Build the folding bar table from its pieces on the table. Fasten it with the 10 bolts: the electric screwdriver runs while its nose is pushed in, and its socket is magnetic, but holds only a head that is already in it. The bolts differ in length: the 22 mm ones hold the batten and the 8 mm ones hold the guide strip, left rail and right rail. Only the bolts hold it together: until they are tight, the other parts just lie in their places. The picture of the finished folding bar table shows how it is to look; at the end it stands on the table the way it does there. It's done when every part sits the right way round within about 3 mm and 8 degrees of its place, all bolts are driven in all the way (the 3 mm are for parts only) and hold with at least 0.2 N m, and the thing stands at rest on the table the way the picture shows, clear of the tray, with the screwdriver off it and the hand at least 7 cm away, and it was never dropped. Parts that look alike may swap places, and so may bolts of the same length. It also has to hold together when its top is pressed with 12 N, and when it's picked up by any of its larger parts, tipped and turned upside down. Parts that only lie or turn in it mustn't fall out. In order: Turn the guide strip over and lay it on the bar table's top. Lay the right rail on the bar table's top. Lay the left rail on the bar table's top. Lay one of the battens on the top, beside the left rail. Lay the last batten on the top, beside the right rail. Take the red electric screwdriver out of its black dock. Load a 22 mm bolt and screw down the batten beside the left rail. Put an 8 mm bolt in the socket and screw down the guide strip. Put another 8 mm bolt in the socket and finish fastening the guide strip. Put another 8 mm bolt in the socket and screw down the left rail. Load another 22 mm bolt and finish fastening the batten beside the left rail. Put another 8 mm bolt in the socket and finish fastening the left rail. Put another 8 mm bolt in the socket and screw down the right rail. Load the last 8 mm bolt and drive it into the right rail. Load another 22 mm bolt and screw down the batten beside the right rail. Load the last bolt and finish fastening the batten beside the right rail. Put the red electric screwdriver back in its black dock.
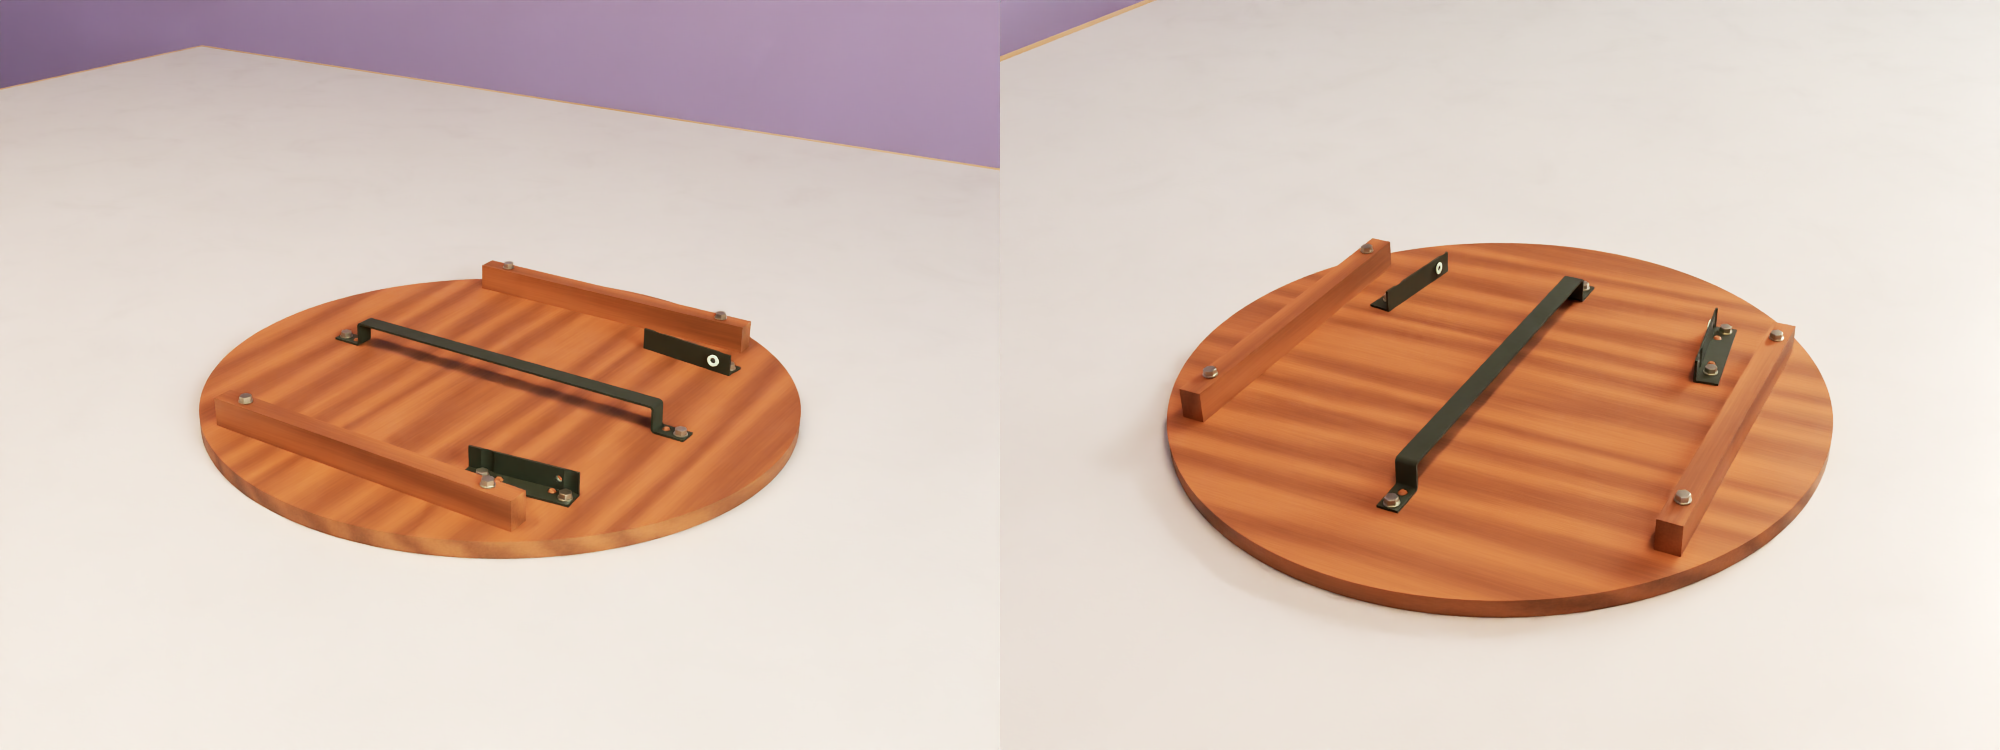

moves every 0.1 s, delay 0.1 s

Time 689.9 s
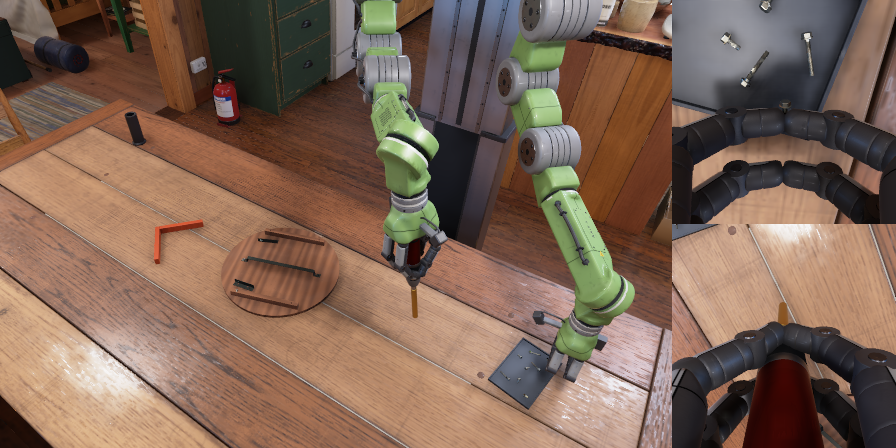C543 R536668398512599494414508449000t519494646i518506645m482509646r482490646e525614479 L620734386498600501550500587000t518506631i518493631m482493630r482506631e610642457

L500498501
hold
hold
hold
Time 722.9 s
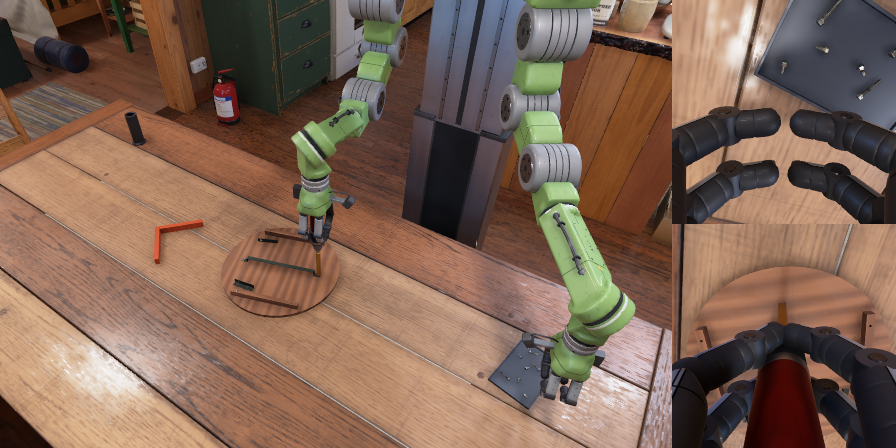C543 R489701454499600499467499406000t519494646i518506645m482509645r482490646e517649524 L607721367498600501531499595005t518511631i518490630m482490631r482511631e606644443

R500504502501500500500
hold
hold
hold
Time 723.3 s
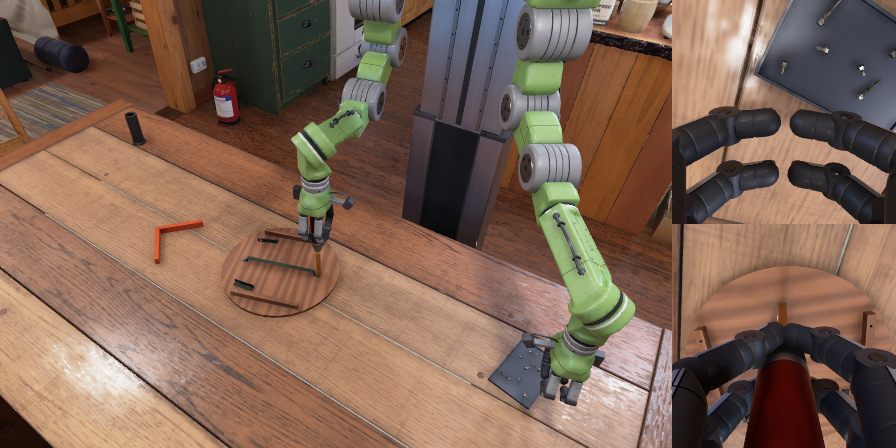C543 R489701454499600499467499406000t519494646i518506645m482509645r482490646e517649524 L607721367498600501531499595005t518511631i518490630m482490631r482511631e606644443

hold
hold
hold
R500504502
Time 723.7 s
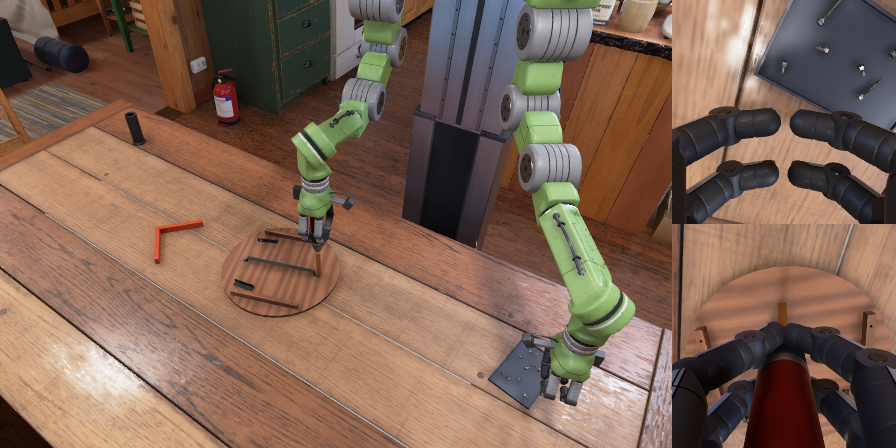C543 R489701454499600499467499406000t519494646i518506645m482509645r482490646e517649524 L607721367498600501531499595005t518511631i518490630m482490631r482511631e606644443

hold
hold
hold
hold
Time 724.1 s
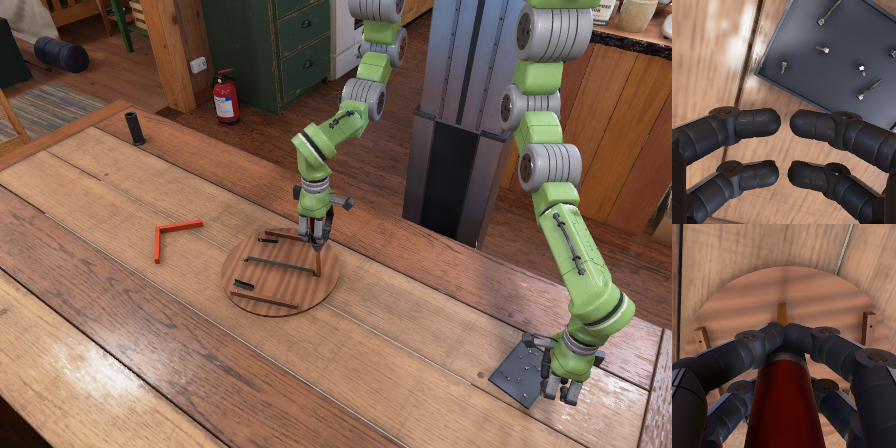C543 R489702454499600499467499406000t519494645i518506645m482509645r482490646e517650524 L607721367498600501531499595005t518511631i518490630m482490631r482511631e606644443

hold
hold
hold
hold
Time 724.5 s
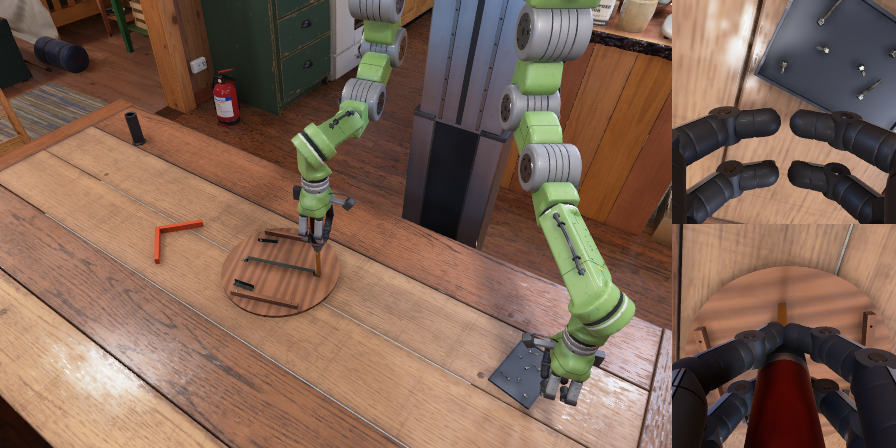C543 R489702454499600499467499406000t519494645i518506645m482509645r482490646e517650524 L607721367498600501531499595005t518511631i518490630m482490631r482511631e606644443

hold
hold
hold
R501504503
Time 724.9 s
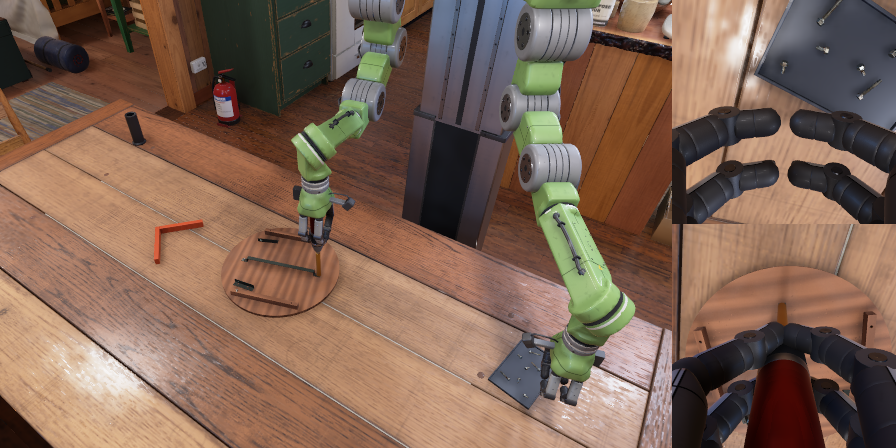C543 R489702454499600499467499406000t519494645i518506645m482509645r482490646e517650524 L607721367498600501531499595005t518511631i518490630m482490631r482511631e606644443

hold
R500503502
R500503502
hold
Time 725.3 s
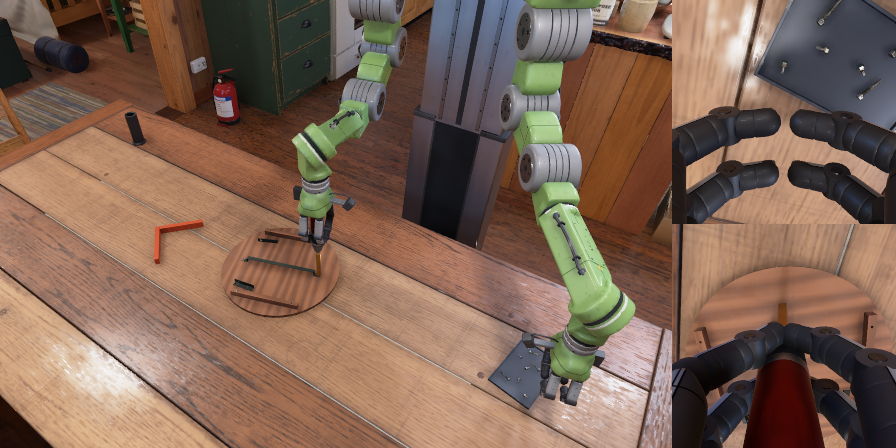C543 R489702454499600499467499406000t519494645i518506645m482509645r482490646e517650524 L607721367498600501531499595005t518511631i518490630m482490631r482511631e606644443

hold
hold
hold
R500504502
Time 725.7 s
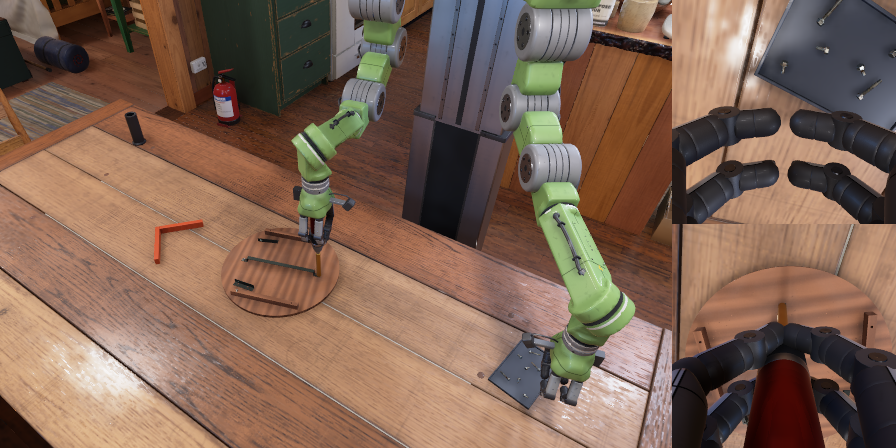C543 R489702454499600499467499406000t519494645i518506645m482509645r482490646e517650524 L607721367498600501531499595005t518511631i518490630m482490631r482511631e606644443

hold
hold
hold
hold
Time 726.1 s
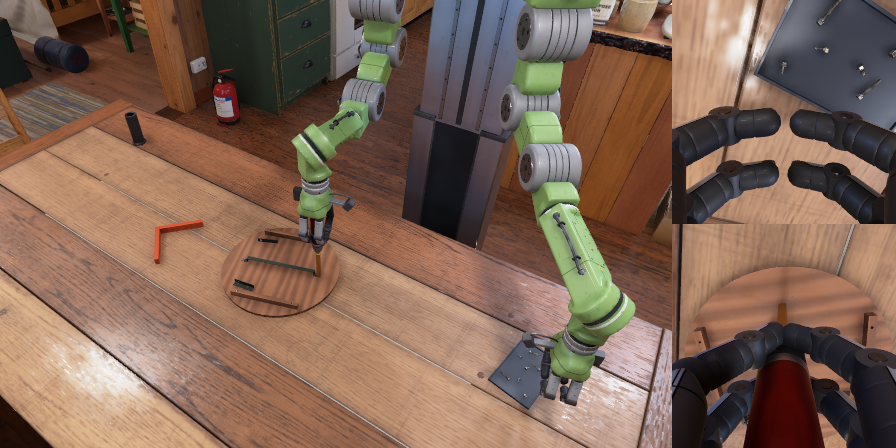C543 R489702454499600499467499405000t519494645i518506645m482509645r482489646e517650524 L607721367498600501531499595005t518511631i518490630m482490631r482511631e606644443

R500504503
hold
R500504502501500501500
R500503502
hold
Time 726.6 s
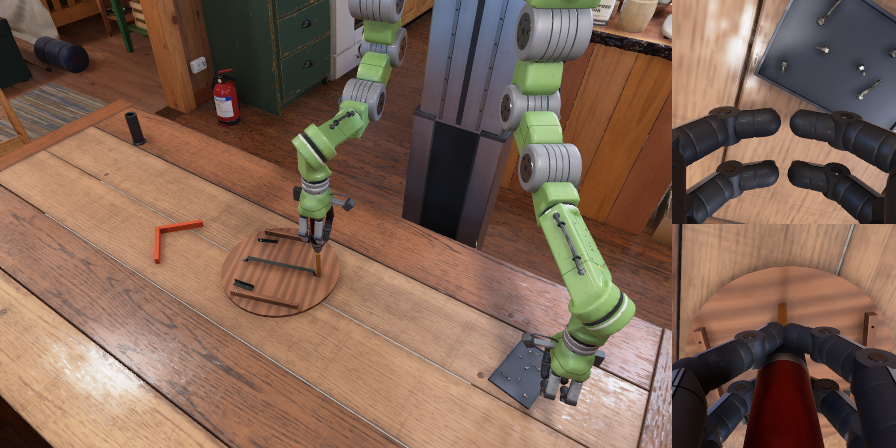C543 R489702454498600500467499406000t519494645i518506645m482509645r482489646e517650524 L607721367498600501531499595005t518511631i518490630m482490631r482511631e606644443

hold
hold
hold
hold
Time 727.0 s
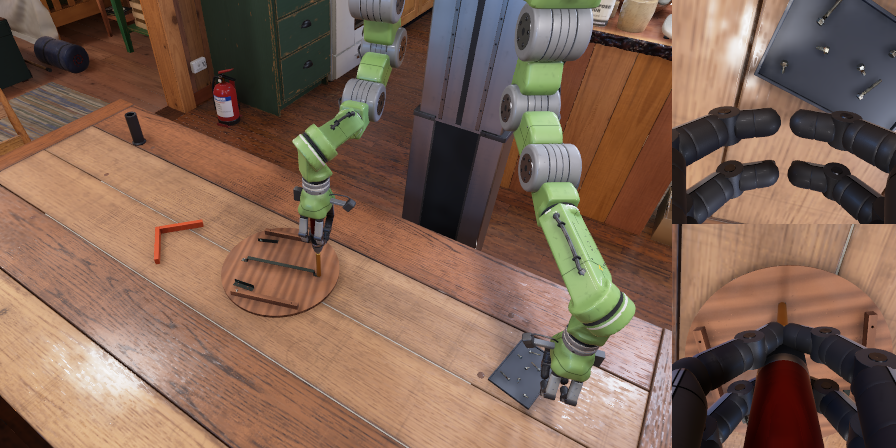C543 R489702454498600500467499406000t519494645i518506645m482509645r482489646e517650524 L607721367498600501531499595005t518511631i518490630m482490631r482511631e606644443

hold
hold
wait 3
R501501502
R502500501501500501500
